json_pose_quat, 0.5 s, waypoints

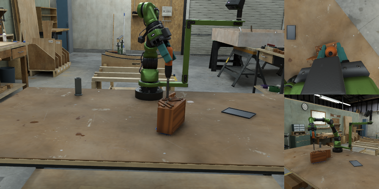R 536 70 314, 25 47 -84, 89 -46 1, 34. Camera 1688 -30 473, -97 -1 -26, -1 100 3
{"arm": {"position": [0.536, 0.070, 0.314], "rotation": [0.142, -0.821, -0.498, -0.240], "gripper": 0.034}}

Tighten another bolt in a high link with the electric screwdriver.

{"arm": {"position": [0.533, 0.065, 0.304], "rotation": [0.142, -0.822, -0.497, -0.240], "gripper": 0.000}}
